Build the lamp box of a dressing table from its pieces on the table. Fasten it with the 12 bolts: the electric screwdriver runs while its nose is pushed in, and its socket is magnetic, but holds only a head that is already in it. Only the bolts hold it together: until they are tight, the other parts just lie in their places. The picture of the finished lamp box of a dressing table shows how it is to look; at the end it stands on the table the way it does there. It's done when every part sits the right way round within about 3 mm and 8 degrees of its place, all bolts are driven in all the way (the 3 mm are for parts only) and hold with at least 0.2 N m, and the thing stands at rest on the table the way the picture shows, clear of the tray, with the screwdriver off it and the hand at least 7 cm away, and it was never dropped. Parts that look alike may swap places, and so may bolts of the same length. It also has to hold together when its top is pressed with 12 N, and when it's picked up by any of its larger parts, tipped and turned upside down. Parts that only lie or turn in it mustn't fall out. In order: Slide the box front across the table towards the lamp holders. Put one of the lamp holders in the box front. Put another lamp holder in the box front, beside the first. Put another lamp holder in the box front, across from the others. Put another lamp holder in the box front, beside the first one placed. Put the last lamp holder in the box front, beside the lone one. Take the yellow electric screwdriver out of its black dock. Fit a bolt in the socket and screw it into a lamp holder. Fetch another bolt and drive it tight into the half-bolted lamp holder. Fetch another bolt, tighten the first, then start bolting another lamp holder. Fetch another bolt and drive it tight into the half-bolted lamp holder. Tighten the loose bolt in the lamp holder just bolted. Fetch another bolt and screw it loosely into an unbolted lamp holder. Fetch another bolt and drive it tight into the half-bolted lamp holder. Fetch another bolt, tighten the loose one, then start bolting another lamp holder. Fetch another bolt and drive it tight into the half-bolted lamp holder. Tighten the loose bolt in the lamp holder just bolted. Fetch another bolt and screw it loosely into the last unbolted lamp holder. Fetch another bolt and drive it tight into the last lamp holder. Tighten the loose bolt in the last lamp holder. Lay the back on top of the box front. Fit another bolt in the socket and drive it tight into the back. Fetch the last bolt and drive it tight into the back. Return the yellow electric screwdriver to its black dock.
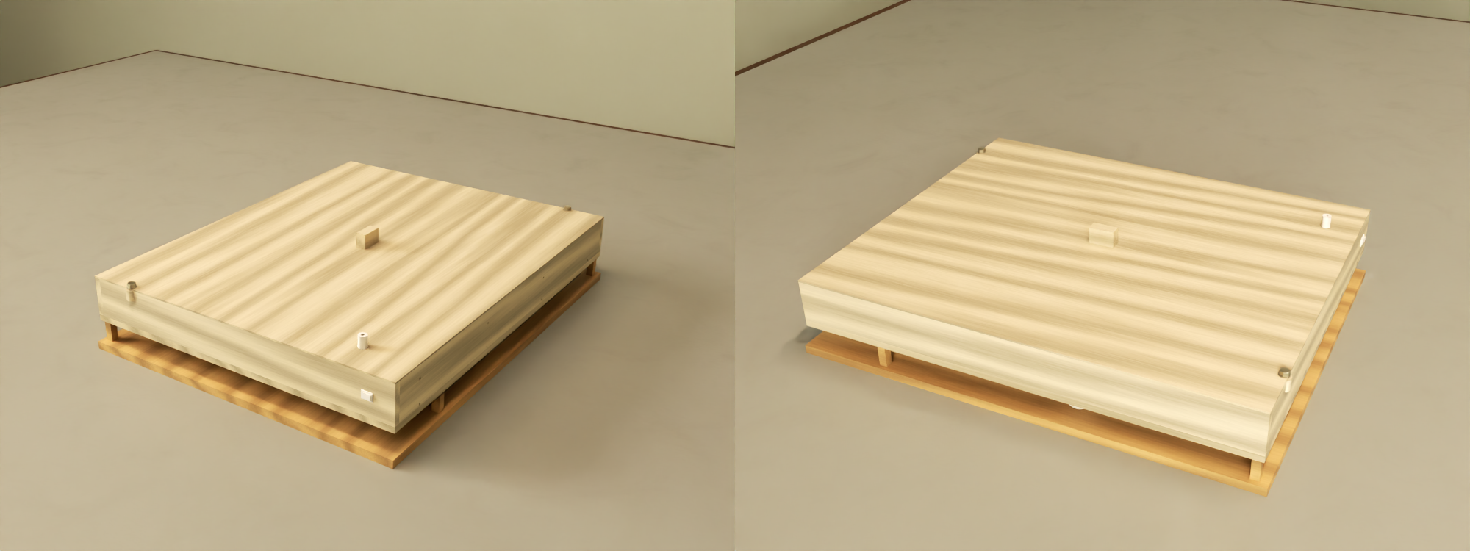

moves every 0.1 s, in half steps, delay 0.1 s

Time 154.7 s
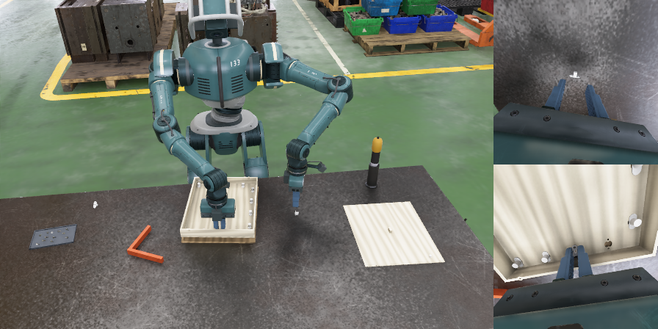C533 R471746533500600497600500495010e426676591 L538738562499600501482501402038e581657617

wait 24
R502500501
R504498502
hold
R502498501
hold
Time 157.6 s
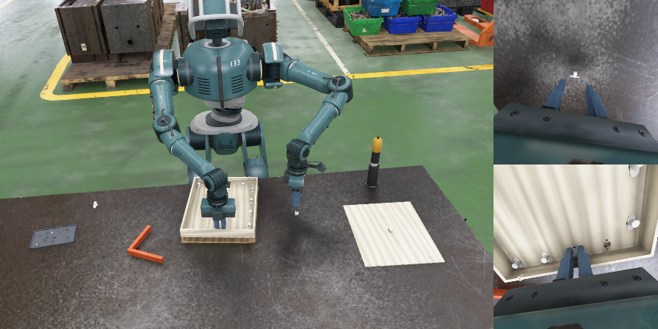C533 R471746533500600497600500495010e426676591 L538738562499600501482501402038e581657617

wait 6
R500502500
R500504500
R500508500
R500500500
hold
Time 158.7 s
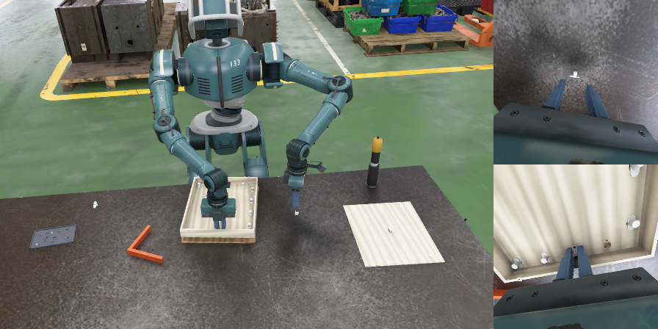C533 R471746534500600497600500495010e427676591 L538738563499600501482501402038e581657617

hold
hold
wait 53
R500500500500500500514
R500500500500500500508
hold
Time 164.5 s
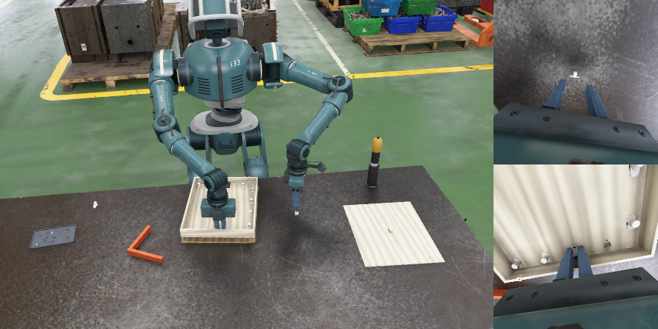C533 R471746534500600497600500495010e426676591 L538738562499600501482501402038e581657617

hold
hold
hold
R500494500
R502478501
R502460501
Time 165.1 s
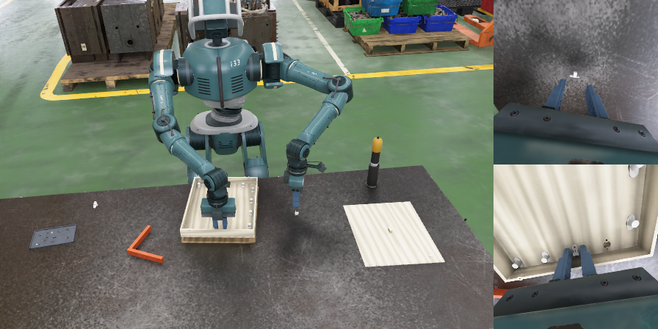C533 R471745534500600497600500495018e426676591 L538738562499600501482501402038e581657617

R502450501
R498452499
R500470500
R498486499
hold
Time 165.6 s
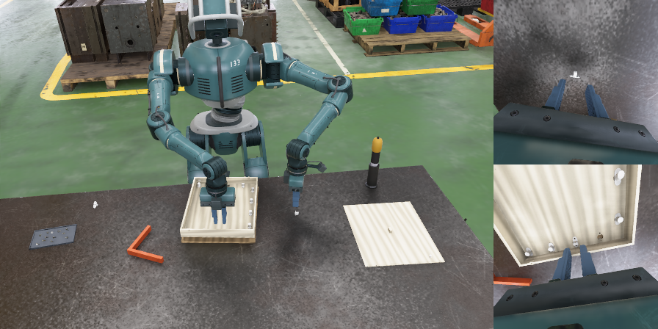C533 R471735534500600497600500495018e422671589 L538738562499600501482501402038e581657617

hold
R500500500
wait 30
L497512501500498500500
L495528502500494500500
L494546503500492500500
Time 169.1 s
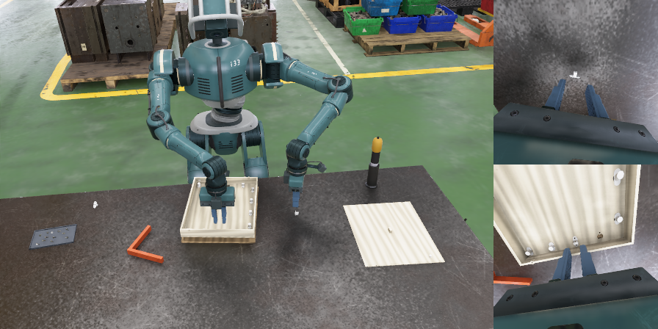C533 R471735534500600497600500495018e422671589 L538739562498600501483501402038e581657617

L491560504500490500500
L494554503500492500500
L497538501
L500520500
L502508501
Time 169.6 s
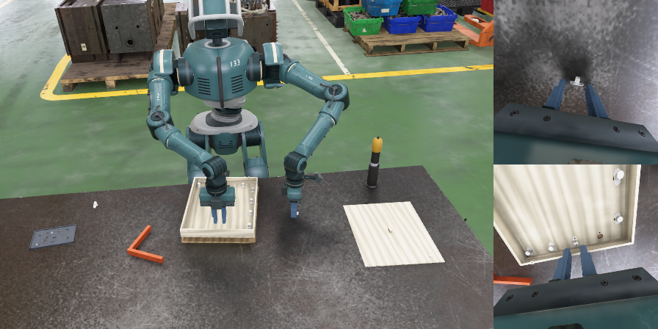C533 R471735534500600497600500495018e422671589 L537752563498600501489501401038e578663615

hold
hold
L500500500500500500496
hold
L500500500500500500496
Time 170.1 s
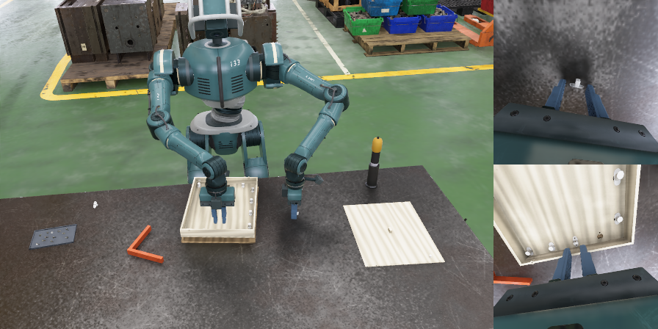C533 R471735534500600497600500495018e422671589 L537753563498600501489501401035e578664615

hold
L500500500500500500496
hold
L500500500500500500496
hold
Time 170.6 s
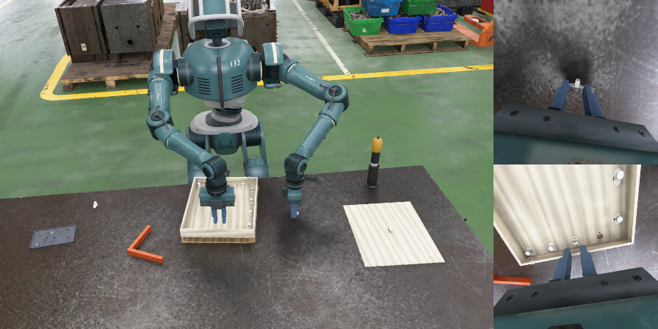C533 R471735534500600497600500495018e422671589 L537753563498600501489501401027e578664615

hold
hold
L500500500500500500496
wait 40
R501500503501504498504 L500492500
R501498507502514496500 L498476499
R500496513501526494500 L498454499
R497490523501540489497 L498430499
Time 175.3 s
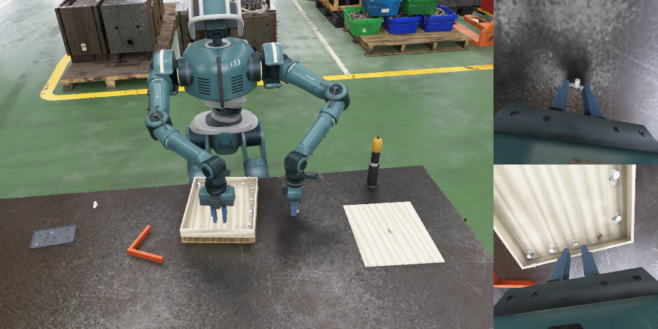C533 R471734535501600498599498488022e421671589 L537750563498600501489501401026e579663615

R494484529505552487500 L496420500499508502500
R496480529506558485500 L487430502500522504500
R499480529508558484507 L477452506500536509500
R499482529510558485500 L464474508497550514500e504488505
R497484528512558486500e456516511 L458486512494560515500
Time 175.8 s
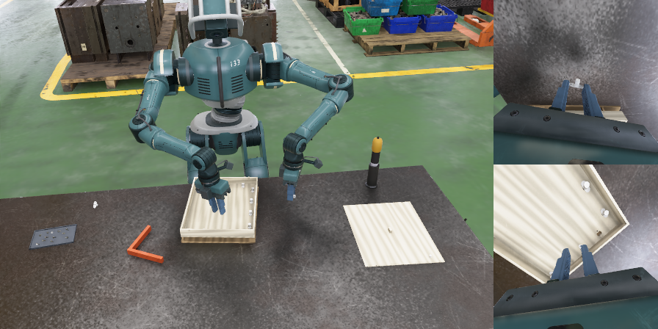C533 R470730542514599499580488442019e406674590 L533733564494600501469499405026e582656618

R499484529514558487500 L456492515492564516500e504502505
R498486530516558486500 L457490514491564518500
R498480530516558486500 L458484512488562519500
R497484532519556485500 L459488515487562516500
R498480530519556485500 L458486512483562516500
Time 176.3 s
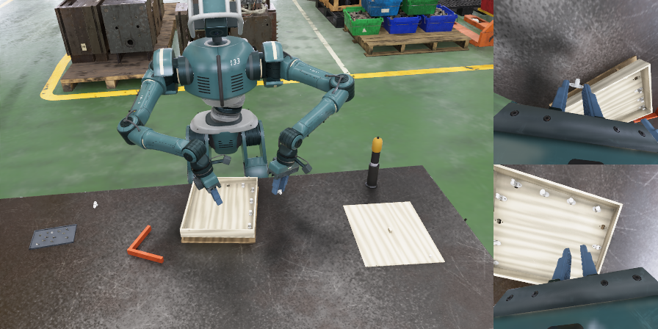C533 R470725550527596501536491407019e395677593 L522730567478598500423483439026e583656619

R498482530521556486500 L457486514481562515500
R498482530523554487500 L458484512480562517500
R499482529525554486500e468522517 L458486512478562516500
R498482530527554487500 L458486512477560515500e502506501
R497482532527552487500 L457486514474558516500
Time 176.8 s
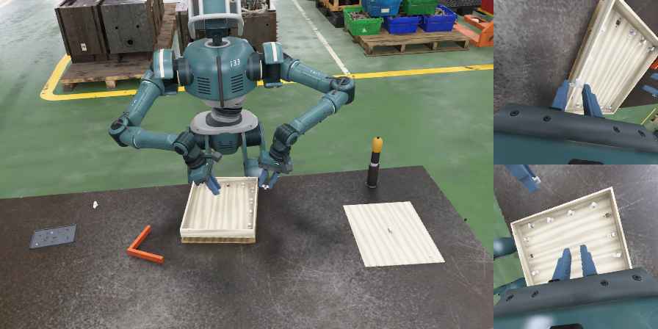C533 R469720559540591503485510402019e385681598 L510726570464593499407464496026e584659620

R497480532530552486500 L455484513471558517500
R498482530532552487500 L457490514470558514500
R499482529532550487500 L455488513468556515500
R499482529532548485500 L454488515468556515500
R498480530536548487500 L455486513465554516500
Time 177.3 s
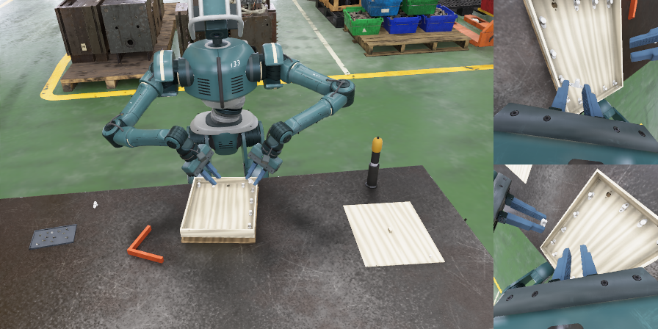C533 R469715567554584505445540426019e377685603 L498722573450587496426460554026e584662620

R496480529538548488500 L457488514463554515500
R497480528538546488500 L460488513461552514500
R499484529538544488500 L460488513460550516500e496510498
R501484528536542487500 L458486512459550515500
R508494524532534490500 L459488510460544513500
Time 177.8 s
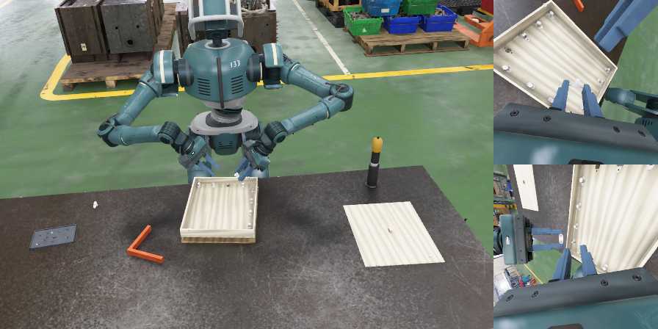C533 R468710575566575507429565473019e370688609 L486719576437577495468480592026e583666620

R516508517523522494500 L462494507468534510500
R522516509513512496500 L469502504478524507500
R520518506 L478508502489512503500
R512512502 L488508501
R506506501 L496504500
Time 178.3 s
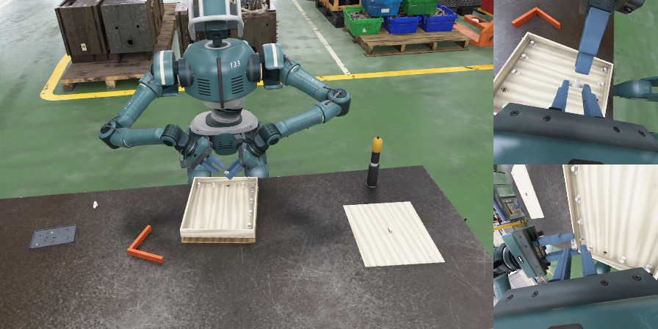C533 R472712578570571508430571494019e370691612 L478718577431572494491500600026e581669618

L500502500500500500500
L500500500
hold
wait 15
R504506500
R510510498
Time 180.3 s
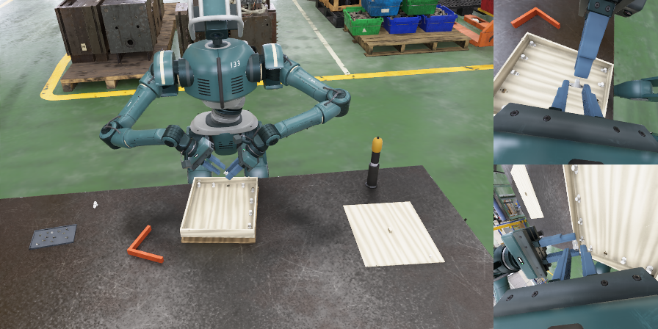C533 R472712578570571508430571494019e371692611 L477719577431572494491500600026e580670618

R516516499
R515516501
R511514501
R508510502
hold
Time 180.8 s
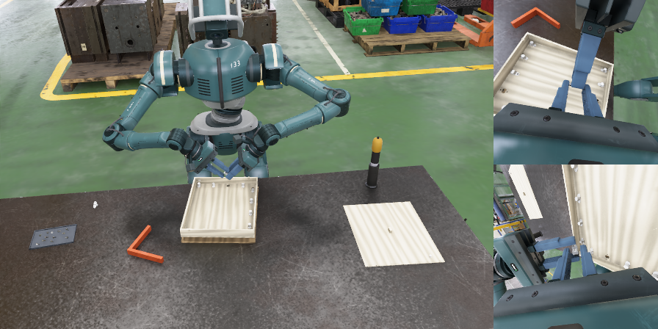C533 R476716578570571508430571494019e373694611 L477719577431572494491500600026e580670618

hold
R500500500500500500481
hold
hold
hold
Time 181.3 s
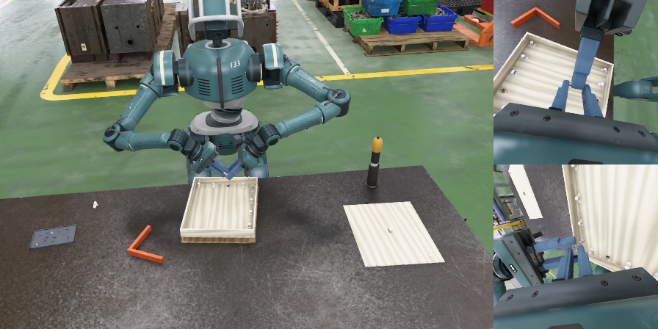C533 R476717578570571508430571494010e373694611 L477719577431572494491500600026e580670618

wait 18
L500500500500500500514
L500500500500500500513
hold
hold
hold
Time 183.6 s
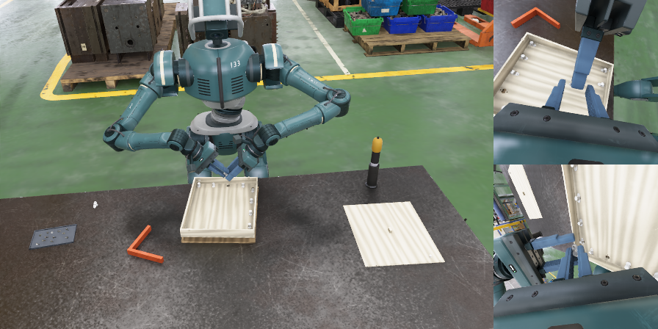C533 R476717578570571508430571494009e373694611 L477719577431572494491500600039e580670618

hold
L503498499
L509494500
R498498499 L519484503
R491492500499500502500 L537472506499500497500
R483490507500500509500 L559468508500500491500
R484500523501502523500 L578478511501500480500
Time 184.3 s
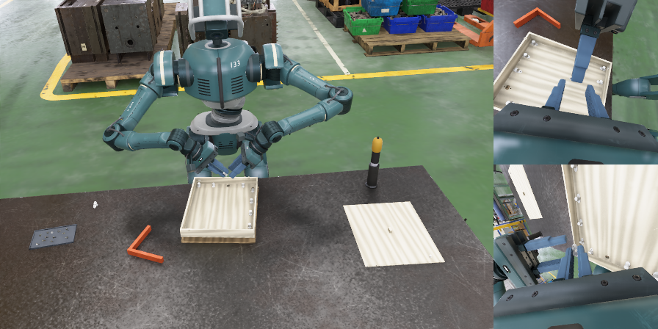C533 R475716578570571508429570494009e373693611 L482715578431572494491500600039e583668621

R491518538501506541500 L591494511501500471500
R502538553503508556500 L603508510502500465500
R507548560501510564500 L613516509504500462500e525466531
R508550563499510567500 L613516509506502458500
R506548557497510562500 L610516510504502457500
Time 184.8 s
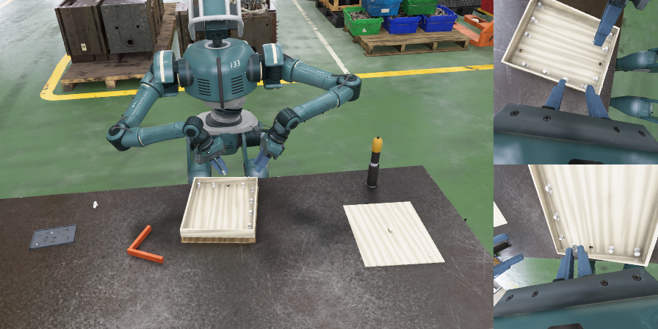C533 R474722589537593505407537499009e382689602 L507714581452588495491501600039e592659630

R504544545498508546500 L611518512502500458500
R502538530498506530500 L612518515503500459500
R502530514499504515500 L608512513503500459500
R503520504 L596508509503500463500
R502510501 L569504506502500474500
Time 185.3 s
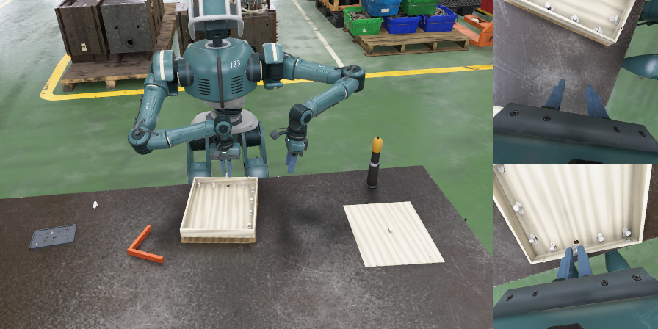C533 R475734600500600502400500506009e401690597 L537718584488599498492501600039e597655638

L541502503501500485500e503490506
L517502502
hold
L500502500501500498500
hold
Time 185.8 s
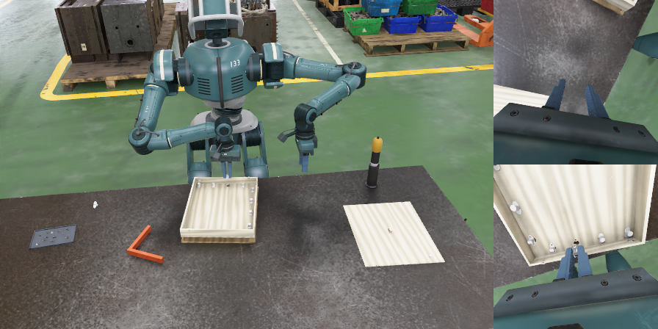C533 R476735600500600502400500506009e401690597 L547718586501600499492501600039e598653641

hold
hold
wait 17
R499508502
R499518502
R498530504
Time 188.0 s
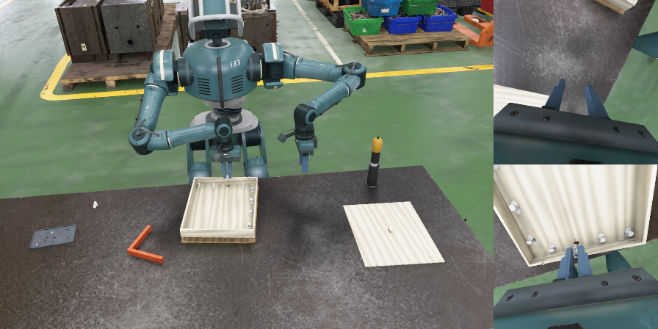C533 R476736600500600502400500506009e401690597 L547719586502600499492501600039e598653640

R498538504
R498534504
R500524504
R500516504
R501510503
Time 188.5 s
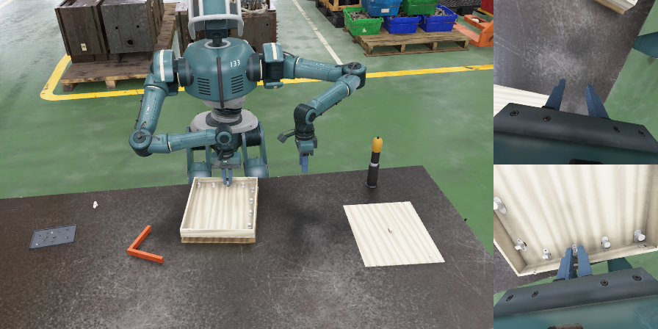C533 R475744601500600502400500506009e400694599 L547719586502600500492501600039e598653640

hold
hold
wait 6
R500502500
R500504500
R499506502
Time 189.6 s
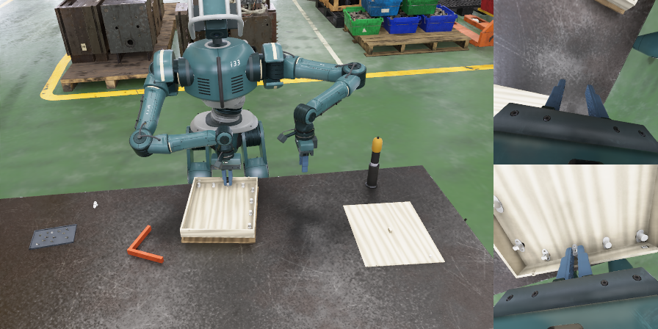C533 R475745601500600502400500506009e400694600 L547719586502600499492501600039e598653640

R499508502
R500508500
R500500500
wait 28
R501498498
R501496498
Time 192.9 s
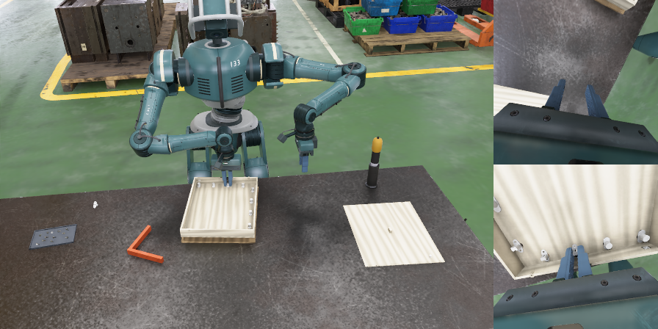C533 R475746601500600502400500506009e400695600 L547719586502600500492501600039e598653640

R501496498
hold
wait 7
R500502500
R500506500
R500510500
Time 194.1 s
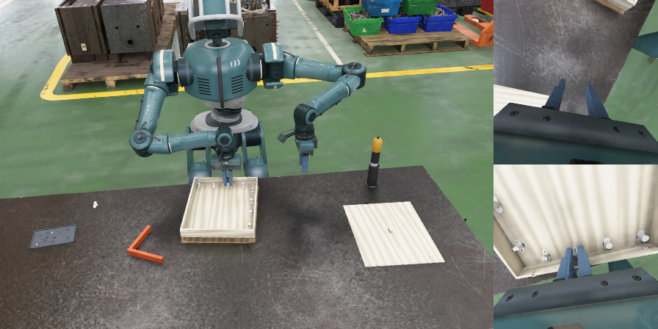C533 R476745601500600502400500506009e400694600 L547719586502600500492501600039e598653640

R500508500
R500500500
hold
hold
hold
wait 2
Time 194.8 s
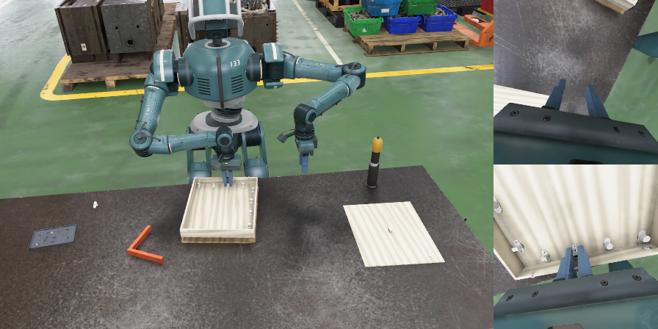C533 R476746601500600502400500506009e400695600 L547719586502600500492501600039e598653640

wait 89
R500500500500500500515
R500500500500500500508
hold
hold
hold
hold
R500490500
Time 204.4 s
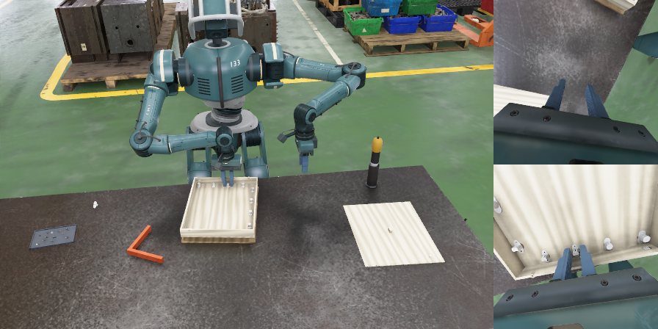C533 R476746601500600502400500506017e400695600 L547719586502600500492501600039e598653640

R500472500
R498458499
R496450500
R479456496500500500504
R453474491500502500500
